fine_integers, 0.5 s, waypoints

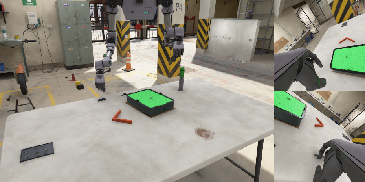R 366 -288 54, 0 0 -100, 98 20 0, 11, tips 15 28 108, 22 64 109, 5 44 74, -11 40 66, -27 37 59. L 399 271 319, 9 -1 -100, -98 17 -9, 18, tips 15 -23 124, 23 -70 126, 5 -44 74, -11 -40 66, -27 -38 59. Base. Camera 1852 44 641, -93 -4 -37, -4 100 -1
36607,-28774,5448,19924,24277,57,1115,1512,2789,10787,2248,6448,10933,500,4360,7395,-1130,4003,6595,-2698,3728,5910,39901,27068,31931,-19879,23575,-1022,1842,1474,-2332,12408,2251,-6973,12557,500,-4374,7411,-1129,-3992,6616,-2706,-3766,5928,0,0,0

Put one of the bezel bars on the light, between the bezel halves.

36614,-28801,5450,19919,24276,36,1111,1517,2768,10789,2239,6455,10929,500,4361,7405,-1150,3995,6543,-2723,3722,5919,39907,27030,31935,-19880,23580,-1044,1821,1449,-2321,12410,2218,-6920,12560,500,-4375,7421,-1135,-3991,6625,-2709,-3764,5936,-1796,12639,-561
